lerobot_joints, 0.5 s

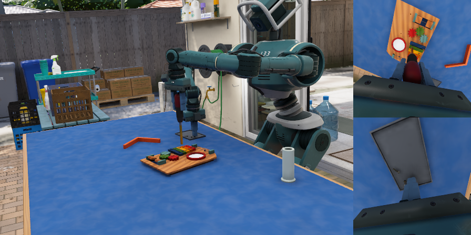R joints 91 52 -117 122 -104 67 160, 356 -204 22, 0 0 -100, -100 -4 0, 0. L joints 96 12 -85 69 -86 97 78, 529 30 222, -1 -1 -100, 34 -94 1, 34. Torso joints 341. Base. Camera 1083 1354 520, -37 -90 -23, -92 39 -7
{"right_j1.pos": 90.9, "right_j2.pos": 51.6, "right_j3.pos": -117.0, "right_j4.pos": 121.5, "right_j5.pos": -103.8, "right_j6.pos": 67.4, "right_j7.pos": 160.3, "right_grip.pos": 0, "left_j1.pos": 96.0, "left_j2.pos": 11.9, "left_j3.pos": -85.4, "left_j4.pos": 69.5, "left_j5.pos": -85.9, "left_j6.pos": 97.2, "left_j7.pos": 78.1, "left_grip.pos": 31, "t1.pos": 341.0, "forward.pos": 0.0, "left.pos": 0.0, "turn_left.pos": 0.0}

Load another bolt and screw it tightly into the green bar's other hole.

{"right_j1.pos": 91.3, "right_j2.pos": 51.8, "right_j3.pos": -116.6, "right_j4.pos": 122.5, "right_j5.pos": -103.5, "right_j6.pos": 68.1, "right_j7.pos": 161.0, "right_grip.pos": 13, "left_j1.pos": 96.1, "left_j2.pos": 12.0, "left_j3.pos": -85.4, "left_j4.pos": 69.5, "left_j5.pos": -85.9, "left_j6.pos": 97.3, "left_j7.pos": 78.1, "left_grip.pos": 0, "t1.pos": 341.0, "forward.pos": 0.0, "left.pos": 0.0, "turn_left.pos": 0.0}
